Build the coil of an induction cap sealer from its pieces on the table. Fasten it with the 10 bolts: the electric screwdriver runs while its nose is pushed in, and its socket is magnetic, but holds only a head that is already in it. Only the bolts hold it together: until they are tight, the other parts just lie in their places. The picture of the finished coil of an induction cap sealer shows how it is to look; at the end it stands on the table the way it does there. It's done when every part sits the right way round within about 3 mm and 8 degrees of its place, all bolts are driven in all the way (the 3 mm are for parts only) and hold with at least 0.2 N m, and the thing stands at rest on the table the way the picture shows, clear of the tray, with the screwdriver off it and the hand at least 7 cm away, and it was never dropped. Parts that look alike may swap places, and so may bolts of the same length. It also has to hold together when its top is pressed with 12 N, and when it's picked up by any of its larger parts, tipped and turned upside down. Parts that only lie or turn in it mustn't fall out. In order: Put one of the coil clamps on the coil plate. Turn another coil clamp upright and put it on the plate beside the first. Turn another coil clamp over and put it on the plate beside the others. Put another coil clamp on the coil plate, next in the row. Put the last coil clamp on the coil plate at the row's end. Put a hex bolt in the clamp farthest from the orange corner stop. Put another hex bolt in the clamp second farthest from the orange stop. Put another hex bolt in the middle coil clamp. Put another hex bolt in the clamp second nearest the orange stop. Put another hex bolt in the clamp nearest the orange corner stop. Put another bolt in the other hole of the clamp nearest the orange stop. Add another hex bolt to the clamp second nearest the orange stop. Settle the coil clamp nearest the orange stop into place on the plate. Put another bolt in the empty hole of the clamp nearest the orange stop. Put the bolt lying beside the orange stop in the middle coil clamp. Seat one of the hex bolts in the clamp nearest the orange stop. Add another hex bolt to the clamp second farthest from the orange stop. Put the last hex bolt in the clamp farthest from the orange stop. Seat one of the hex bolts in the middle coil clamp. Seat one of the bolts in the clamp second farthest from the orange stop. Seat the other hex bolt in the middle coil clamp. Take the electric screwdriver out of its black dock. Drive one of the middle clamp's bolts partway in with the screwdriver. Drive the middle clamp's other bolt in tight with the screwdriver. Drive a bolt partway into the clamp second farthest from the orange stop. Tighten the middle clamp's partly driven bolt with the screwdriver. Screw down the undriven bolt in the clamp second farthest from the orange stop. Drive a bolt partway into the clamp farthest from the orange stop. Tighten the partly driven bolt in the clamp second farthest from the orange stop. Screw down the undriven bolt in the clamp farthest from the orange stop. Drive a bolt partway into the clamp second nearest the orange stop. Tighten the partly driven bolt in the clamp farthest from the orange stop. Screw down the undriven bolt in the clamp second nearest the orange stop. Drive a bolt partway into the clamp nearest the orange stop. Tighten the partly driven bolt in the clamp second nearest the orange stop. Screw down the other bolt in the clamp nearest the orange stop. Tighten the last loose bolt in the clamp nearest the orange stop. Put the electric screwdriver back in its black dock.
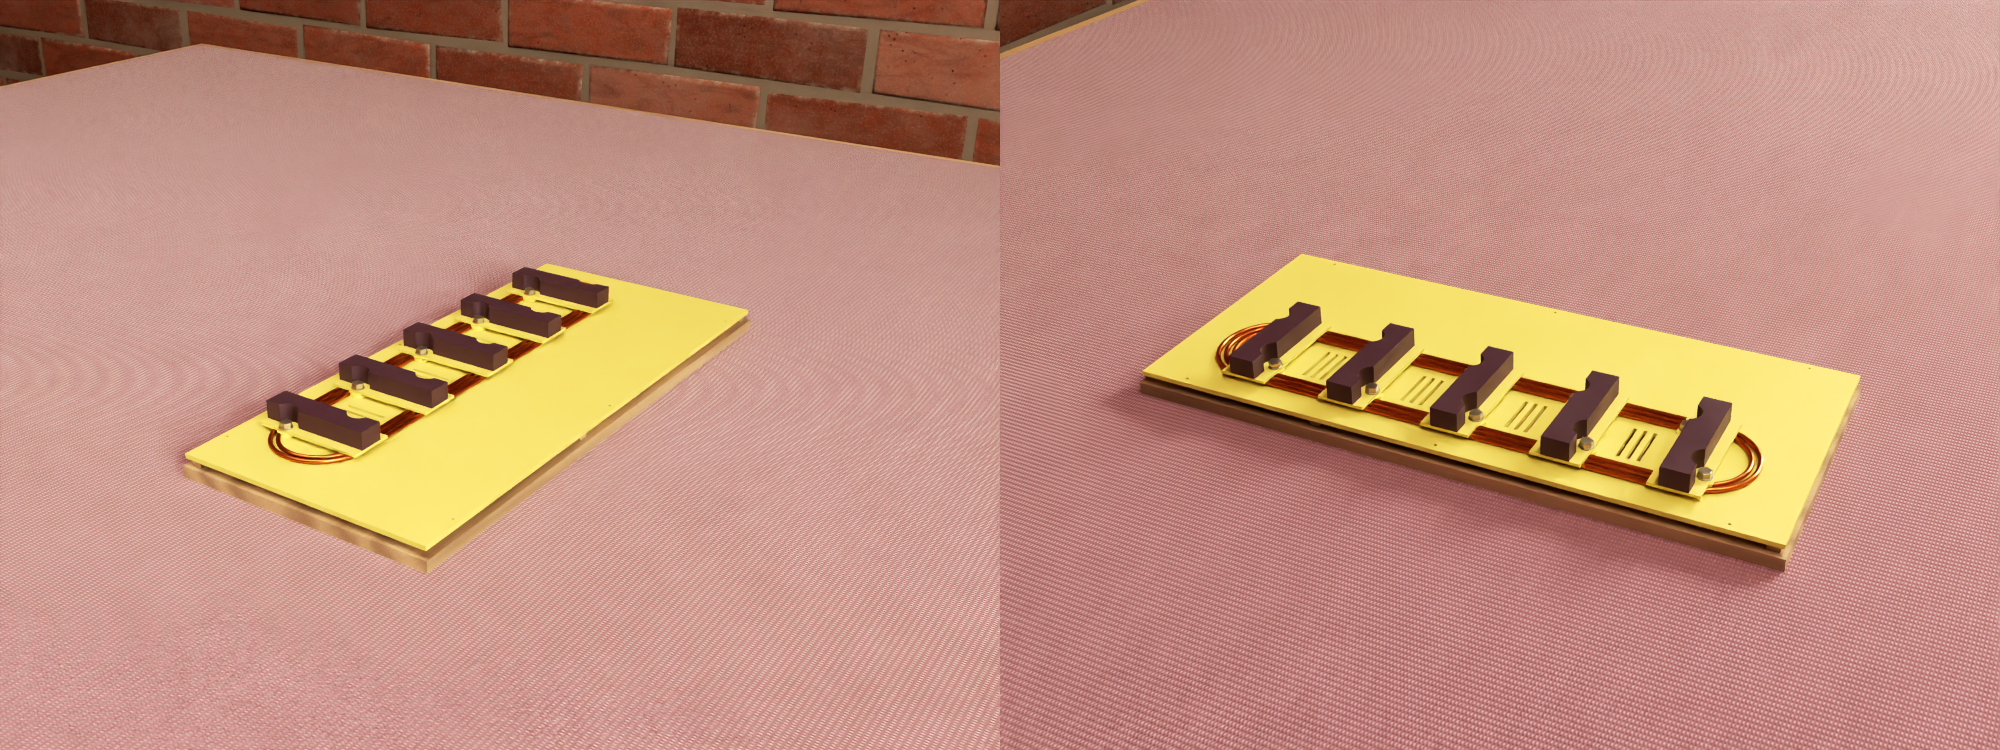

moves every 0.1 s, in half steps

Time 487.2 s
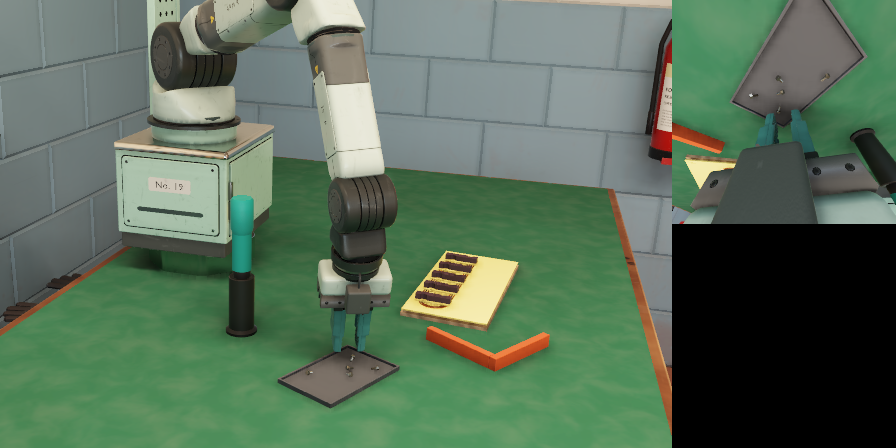C518 R508630521495597524402500481022e489505546

R496494499520444507500
R496496501518444509500
R498496500516446511500
R498496500517446513500
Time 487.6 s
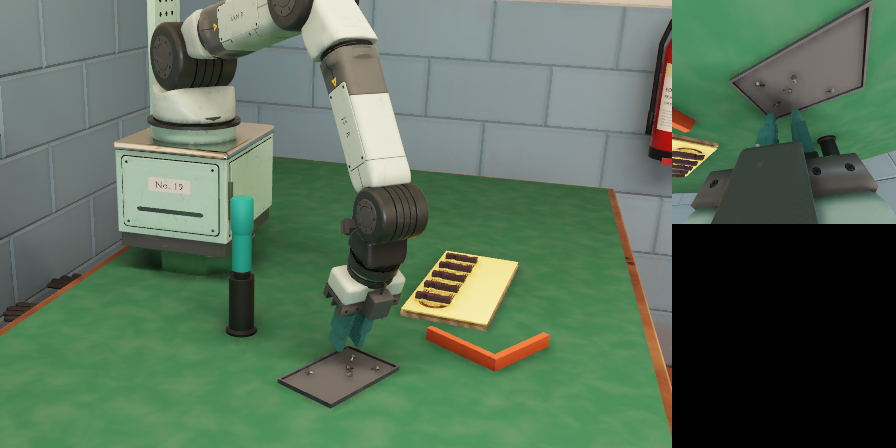C518 R508629521477592532418500442022e493512545

R498496498517446513504
R500498498515444515500
R500500498511444516500
R500498500509446517497
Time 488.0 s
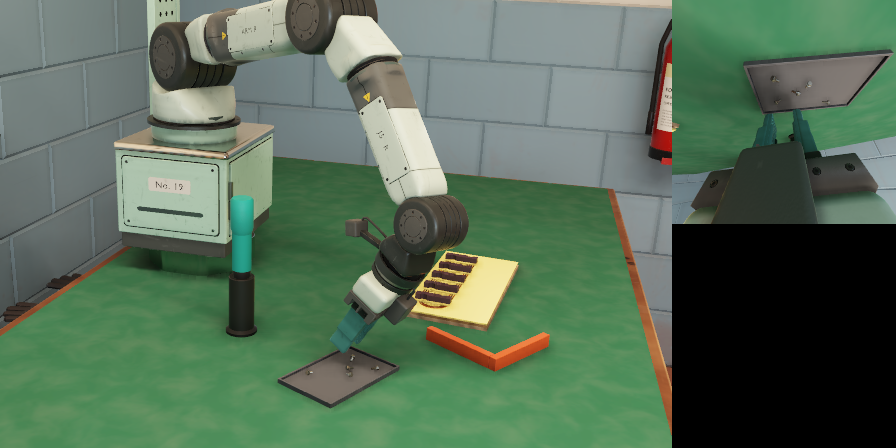C518 R507628520454585527450500414026e499519548

R502498500508446519500
R502500500504446520500
R504500497502444520500
R504500497502444522500
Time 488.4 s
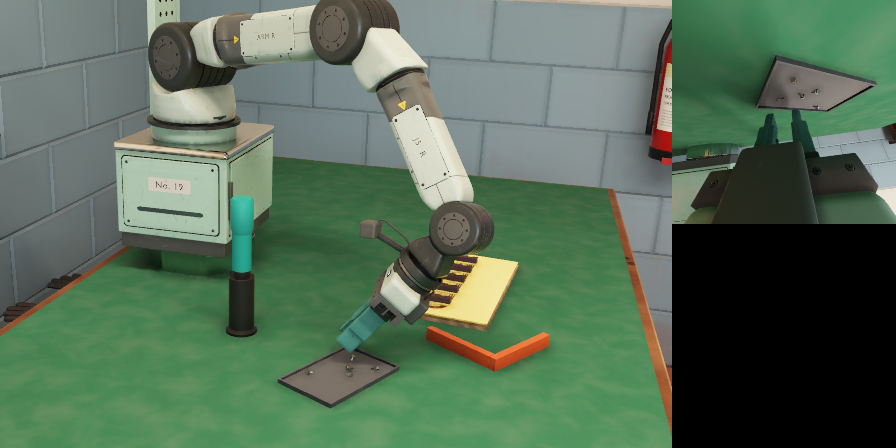C518 R508628520435576507489500401023e508523556

R504500497500446522500
R504500497498444521500
R504502499493446520500e534500551
R506502499491446518500
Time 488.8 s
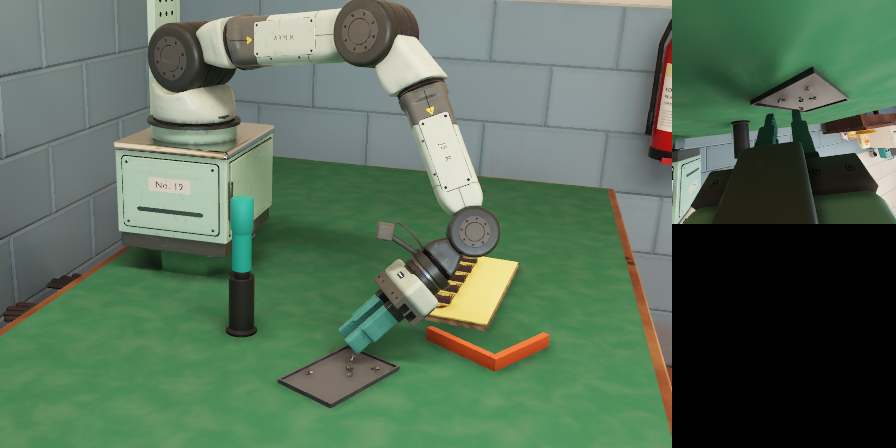C518 R508628520427564477530500405023e516525566

R506502499491444518500
R506502501489444518500
R504502501487444517500
R504502501486444515500
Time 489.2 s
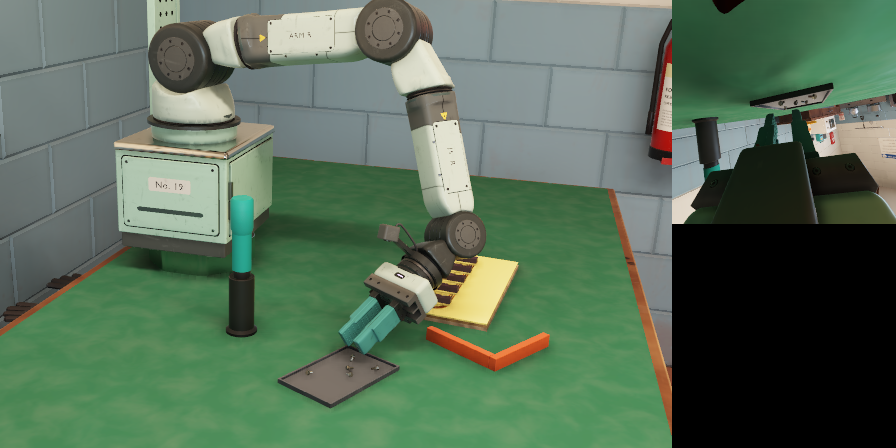C518 R510629519436552443567500426023e524525582

R502504502486448513500
R502510502485456509500
R504512501489468506500
R502512502494484503500
